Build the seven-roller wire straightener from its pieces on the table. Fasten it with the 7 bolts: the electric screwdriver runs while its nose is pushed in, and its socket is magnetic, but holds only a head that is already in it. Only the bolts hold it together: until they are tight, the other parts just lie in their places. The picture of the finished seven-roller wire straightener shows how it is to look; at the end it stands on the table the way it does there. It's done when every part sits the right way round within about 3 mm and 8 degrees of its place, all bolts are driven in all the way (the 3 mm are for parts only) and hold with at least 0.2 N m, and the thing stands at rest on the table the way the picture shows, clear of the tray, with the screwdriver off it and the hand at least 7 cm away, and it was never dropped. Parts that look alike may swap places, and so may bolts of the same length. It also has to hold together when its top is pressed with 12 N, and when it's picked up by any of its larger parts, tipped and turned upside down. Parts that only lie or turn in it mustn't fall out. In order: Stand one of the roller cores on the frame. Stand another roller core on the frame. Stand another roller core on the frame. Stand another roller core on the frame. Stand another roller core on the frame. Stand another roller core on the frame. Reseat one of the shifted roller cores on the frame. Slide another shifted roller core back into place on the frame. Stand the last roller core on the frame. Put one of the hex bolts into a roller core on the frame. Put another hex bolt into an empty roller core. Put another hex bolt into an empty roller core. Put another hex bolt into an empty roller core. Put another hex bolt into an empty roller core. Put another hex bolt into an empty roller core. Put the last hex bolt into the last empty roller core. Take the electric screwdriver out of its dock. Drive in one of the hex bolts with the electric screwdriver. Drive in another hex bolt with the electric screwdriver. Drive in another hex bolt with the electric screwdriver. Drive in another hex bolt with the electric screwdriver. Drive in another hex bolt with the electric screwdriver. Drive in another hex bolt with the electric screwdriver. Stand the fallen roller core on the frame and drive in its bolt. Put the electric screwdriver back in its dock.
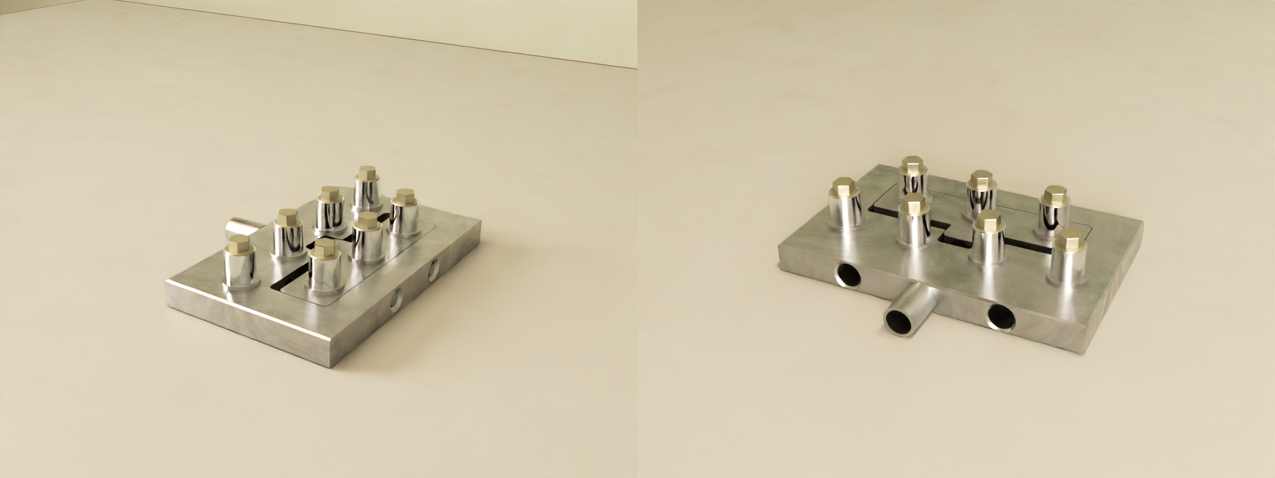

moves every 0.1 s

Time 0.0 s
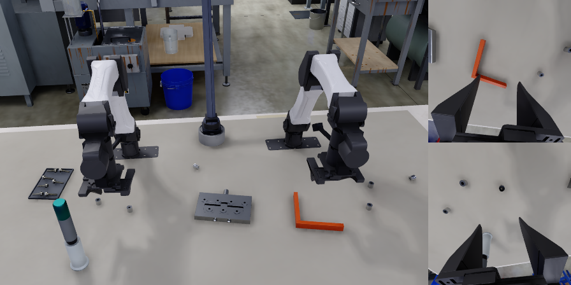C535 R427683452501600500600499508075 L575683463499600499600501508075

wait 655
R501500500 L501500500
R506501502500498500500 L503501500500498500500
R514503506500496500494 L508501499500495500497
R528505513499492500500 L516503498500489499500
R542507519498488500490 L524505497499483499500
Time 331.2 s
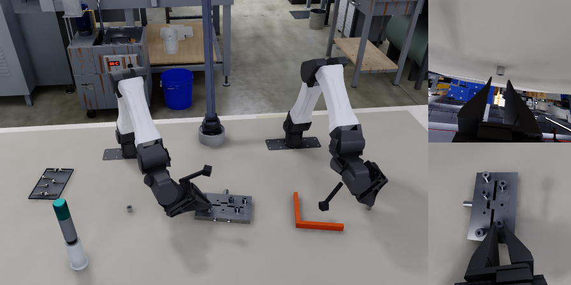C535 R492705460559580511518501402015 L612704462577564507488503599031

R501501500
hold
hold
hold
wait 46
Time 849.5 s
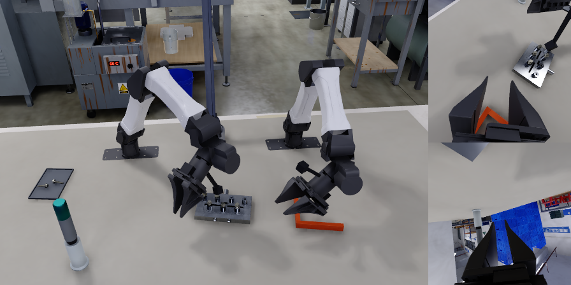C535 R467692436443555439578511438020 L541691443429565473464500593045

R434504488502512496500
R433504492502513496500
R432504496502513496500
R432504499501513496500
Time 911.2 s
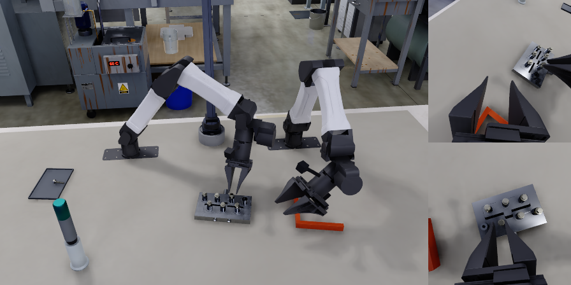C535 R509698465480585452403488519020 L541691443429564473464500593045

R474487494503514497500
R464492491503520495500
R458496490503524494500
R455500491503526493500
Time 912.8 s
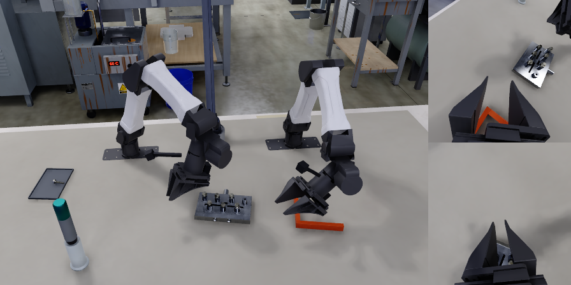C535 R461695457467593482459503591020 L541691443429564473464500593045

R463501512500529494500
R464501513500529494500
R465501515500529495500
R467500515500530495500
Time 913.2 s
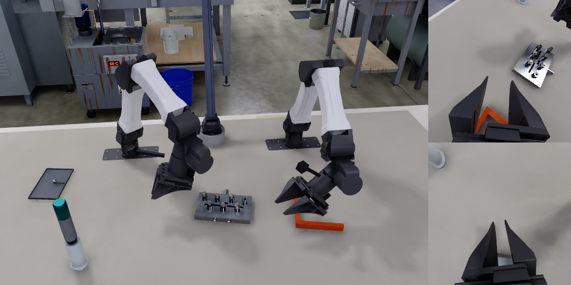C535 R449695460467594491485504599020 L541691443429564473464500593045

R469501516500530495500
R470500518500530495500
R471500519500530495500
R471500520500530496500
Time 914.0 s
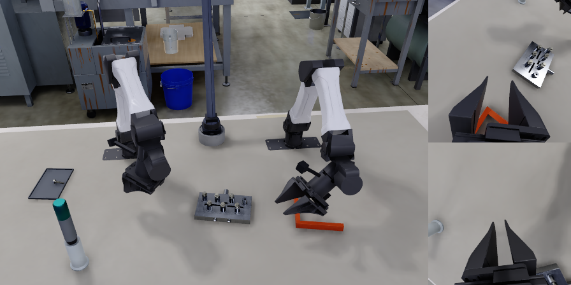C535 R430695469473596507541505591020 L541691443429564473464500593045

R478500523501529497500
R479500524501529497500
R480500523500530497500
R482500520500530497500
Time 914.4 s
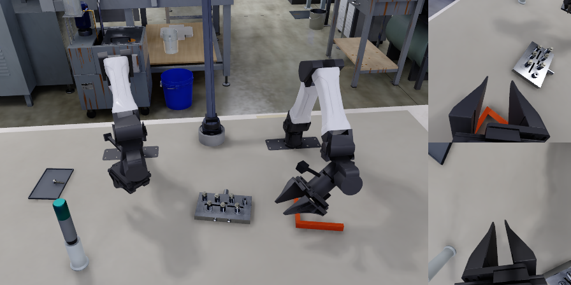C535 R422695475479597514564503576020 L541691443429564473464500593045

R483500516500530498500
R483501510501529498500
R484501506501529498500
R484501503501529498500
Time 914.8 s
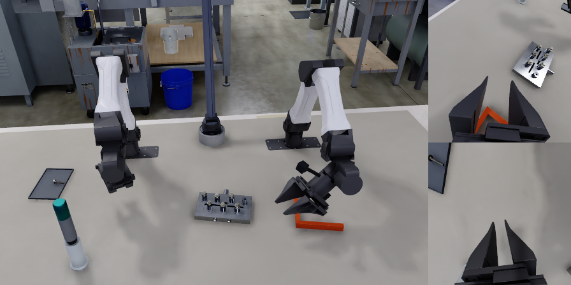C535 R416696478485597519583502555020 L541691443429564473464500593045

R484501501501529498500
R484501501501529497500
R484501501502529497500
R484501502502529497500
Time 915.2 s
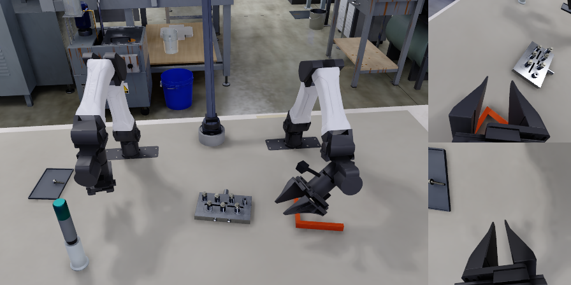C535 R409696478492597523595501530020 L541691443429564473464500593045

R484501503502529498500
R484500504502529498500
R484500504502529498500
R485500503502529498500
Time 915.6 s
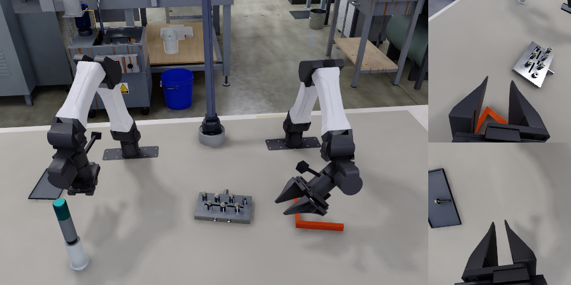C535 R403696478500597525600499502020 L541691443429564473464500593045

R485501504502529498500
R485501504502529498500
R484501505502529497506
R484500505502529497500
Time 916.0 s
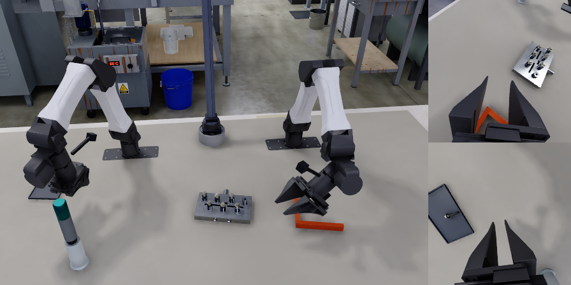C535 R397697480508597524597498474022 L541691443429564473464500593045

R484500505502528497500
R484500505502529497500
R484500506503529497496
R484500506503529497500
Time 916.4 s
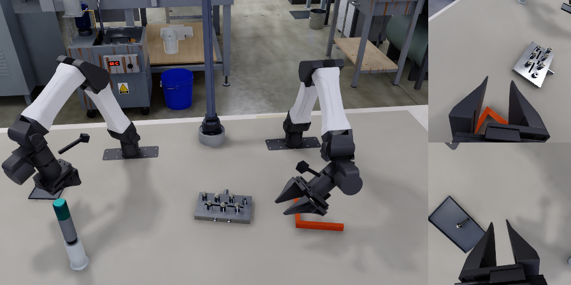C535 R390697481516596522586497449025 L541691443429564473464500593045

R485500507503529497500
R485500507503529497500
R486500506502527497500
R491499504502520497500
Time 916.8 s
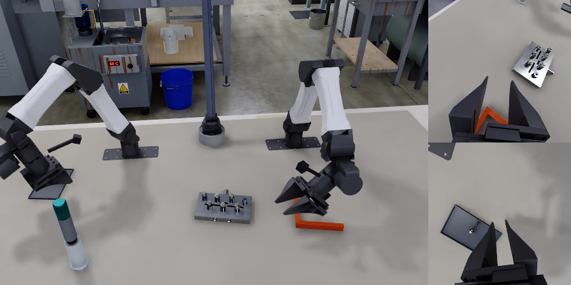C535 R385697484523595519571497430022 L541691443429564473464500593045

R497499501501513498500
hold
hold
hold
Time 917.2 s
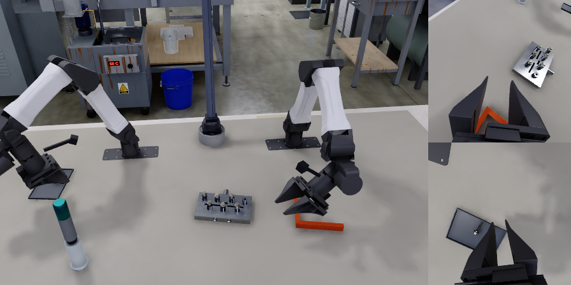C535 R383697484526595517561497421022 L541691443429564473464500593045

hold
R500499501501504498500
R495500503501511498500
R490500506502518497500
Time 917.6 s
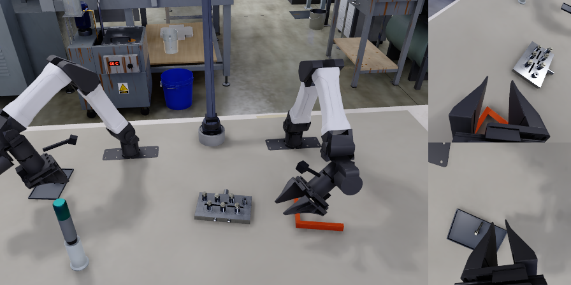C535 R382697485527595516559497419022 L541691443429564473464500593045

R485500508502524497500
R484500509502527496500
R484499509502528496500
R485500510503529496500
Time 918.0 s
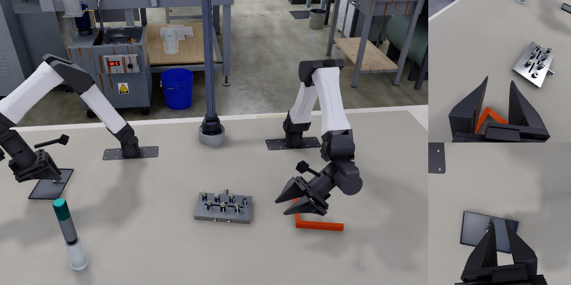C535 R376698489533594510535498406022 L541691443429564473464500593045

R485500510503529496500
R486500509503529495500
R486501509502528495500
R487503508502526496500
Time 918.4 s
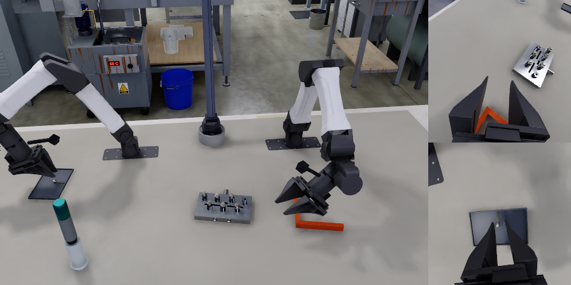C535 R371698493537593503509499400022 L541691443429564473464500593045

R490508506501521496500
R493512504501516497500
R496515500
R497514498
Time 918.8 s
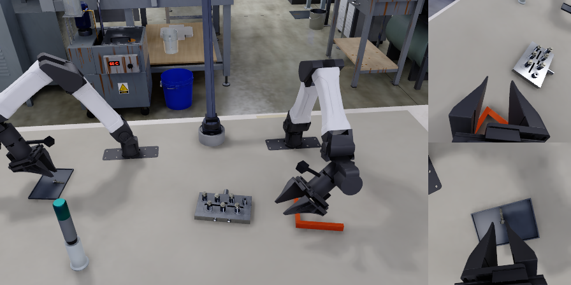C535 R369701495540591499494501400022 L541691443429564473464500593045

R498510496
R498507496
hold
R499503497
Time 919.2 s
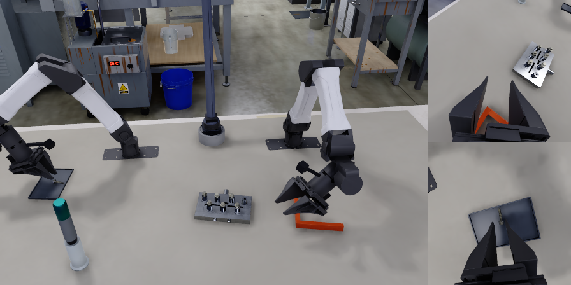C535 R369703495540592498493501400022 L541691443429564473464500593045

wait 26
R500502497
R500505496
R500509496
R499513496
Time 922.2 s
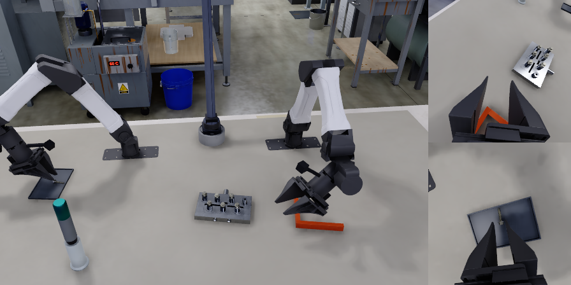C535 R369703495540592498493501400022 L541691443429564473464500593045

R499515497
R498515497
R498512498
R497509497
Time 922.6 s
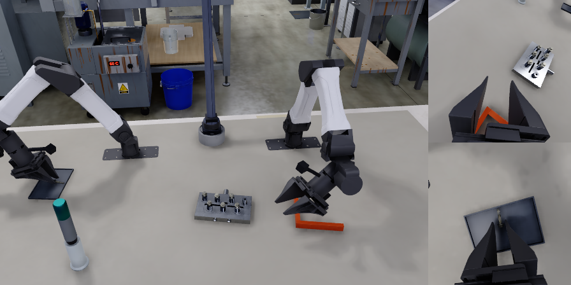C535 R369707495541591498492501400022 L541691443429564473464500593045

hold
hold
hold
hold
R500501498
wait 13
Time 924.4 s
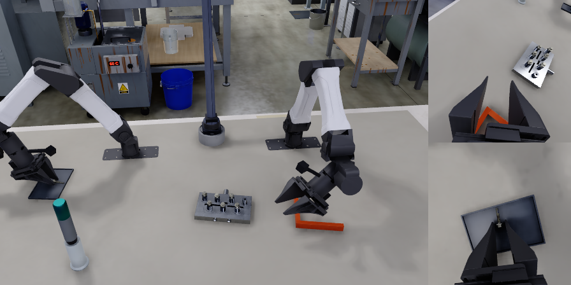C535 R368708494540592498492501400022 L541691443429564473464500593045

R500501498499501500495
hold
R500501498499501500495
hold
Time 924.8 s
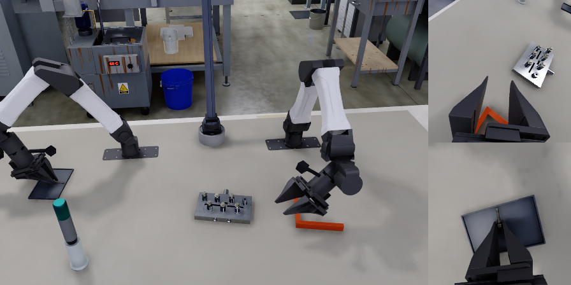C535 R368709494540592498492501400014 L541691443429564473464500593045

R500501498499501500496
hold
R500501498499501500496
hold
R499501498
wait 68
R499500498
R499498498
R499494498
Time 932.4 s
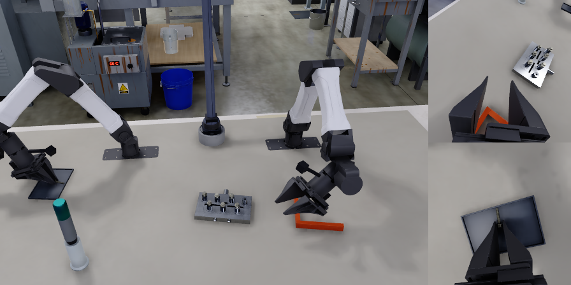C535 R368708494540592497492501400013 L541691443429564473464500593045

R499489498
R502483497500500500500
R506479494502498501500
R511479489505494502500
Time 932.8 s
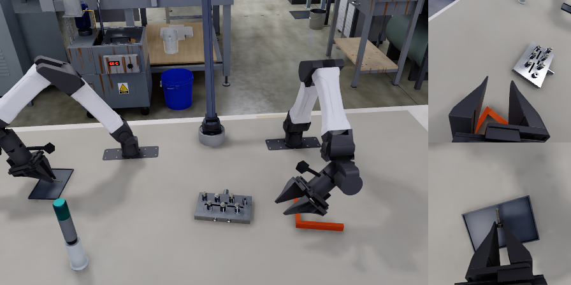C535 R368705493538592497493500400013 L541691443429564473464500593045

R518481483508490504500
R524485478511486507500
R529487476512484510500
R531488475513483512500
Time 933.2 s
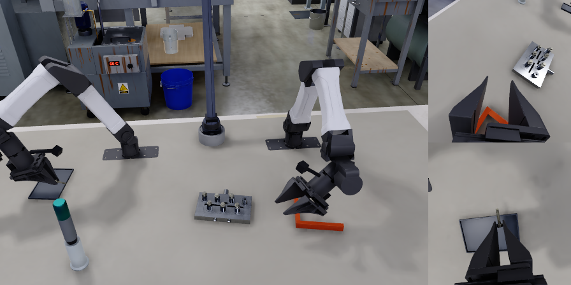C535 R374701486533594508507506400013 L540691443429564473464500593045

R533489475513483514500
R534490476512483516500
R535490478510483518500
R536489479508483519500
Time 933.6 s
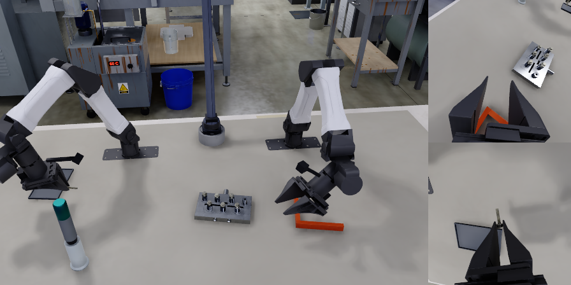C535 R387698475515596523529519406013 L541691443429564473464500593045

R536489481506483520500
R537489482504484521500
R538490484502484521500
R539489486500484521500
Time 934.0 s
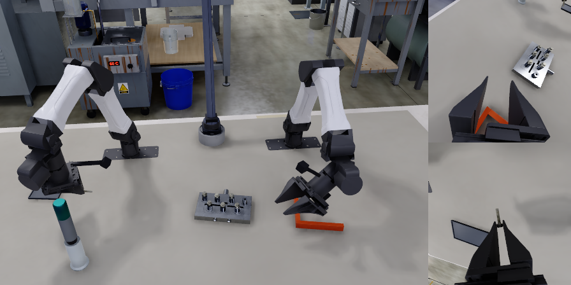C535 R400695469492596527544527414013 L541691443429564473464500593045

R539489488498484521500
R541489489496484521500
R542489490494484520500
R543491489492484520500
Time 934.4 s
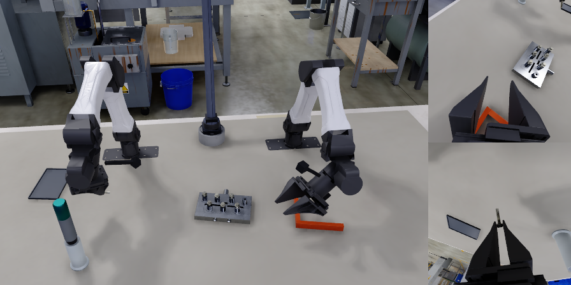C535 R415692464471594519555532423013 L541691443429564473464500593045

R544492485490484519500
R546494480489484518500
R549496474486484517500
R553498472485484516500
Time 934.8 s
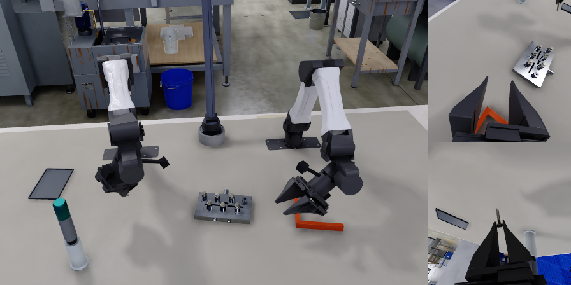C535 R431691459455589502565534432013 L541691443429564473464500593045

R557499473484484515500
R560499475482484514500
R563499478481485512500
R565498482480485510500
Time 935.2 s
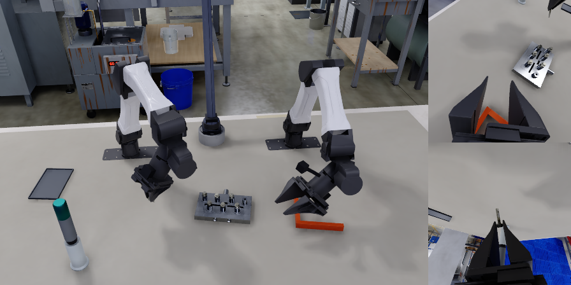C535 R451691453448583480574532441013 L541691443429564473464500593045

R567497486480485509500
R568497491480485507500
R568497495480485506500
R567497500480485504500
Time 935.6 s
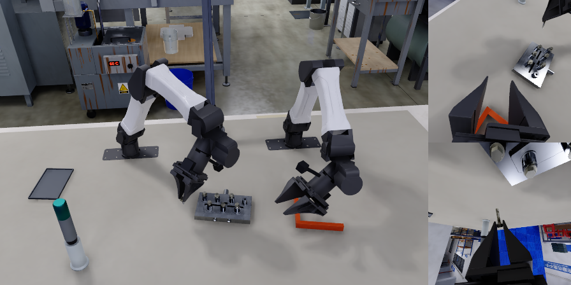C535 R473691451449574457582527450013 L541691443429564473464500593045

R568497504479485503500
R568497508479486501500
R568496511479486500500
R567496514480487498500
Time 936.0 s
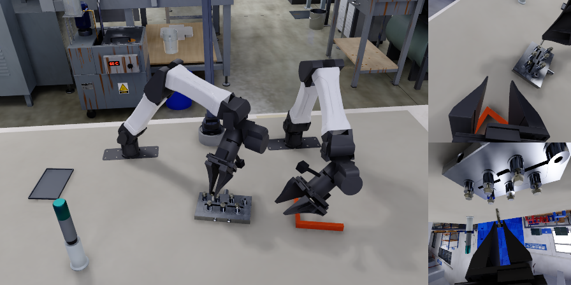C535 R495691455458565437590520461013 L541691443429564473464500593045

R565496518481487498500
R559499518483488497500
R547503516485491497500
R533506510488494498500
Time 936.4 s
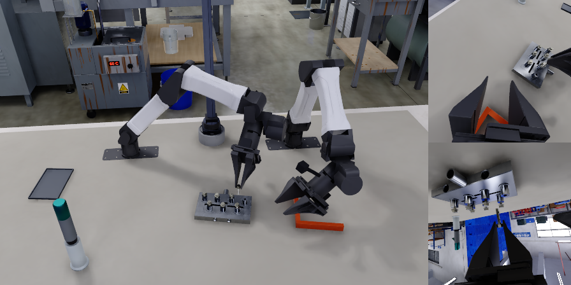C535 R512691462469556423595514471013 L541691443429564473464500593045

R521508504491497498500
R511507499
R506504496
R503503496
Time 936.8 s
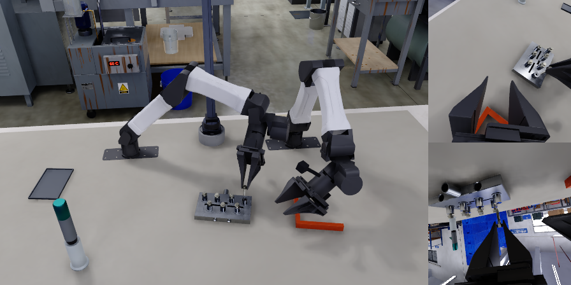C535 R516693463471553420596511473013 L541691443429564473464500593045

hold
hold
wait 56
R500500497
R500500496
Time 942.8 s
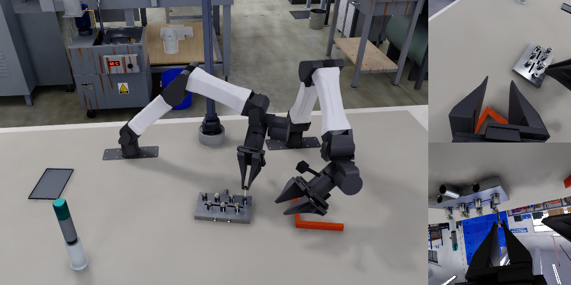C535 R516694463471553420596511473013 L541691443429564473464500593045

R499501495
R499502495
R499503495
R500502496
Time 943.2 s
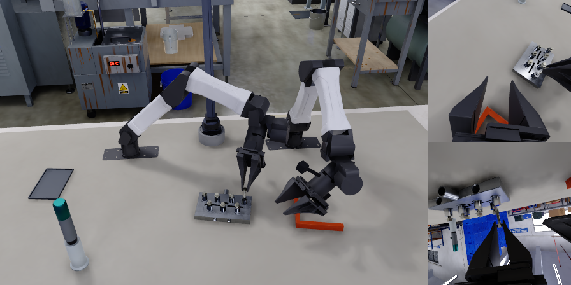C535 R516695462471553420595511472013 L541691443429564473464500593045

hold
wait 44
R500500498
hold
R500502498
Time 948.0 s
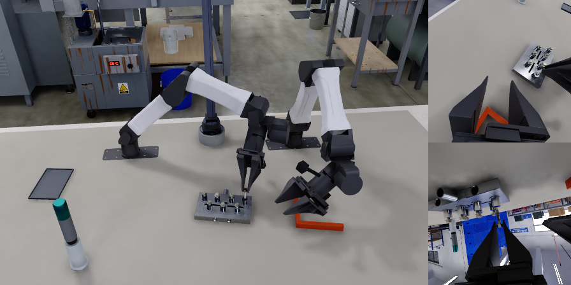C535 R516695462471553420596510472013 L541691443429564473464500593045

R500503498
R500504498
R500504499
R500504499
